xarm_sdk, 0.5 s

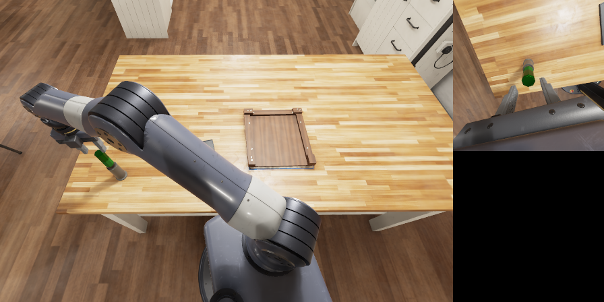R 463 494 979, 0 0 -100, -11 -99 0, 49. Base. Camera 7 141 1580, 50 -11 -86, -22 -98 0
arm.set_servo_cartesian([462.7, 494.2, 978.7, -179.8, -0.1, -6.5])
arm.set_gripper_position(375)
base.move(0.0, 0.0, 0.0)

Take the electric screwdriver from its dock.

arm.set_servo_cartesian([464.6, 494.4, 922.3, -179.9, 0.0, -3.8])
base.move(0.0, 0.1, 0.0)
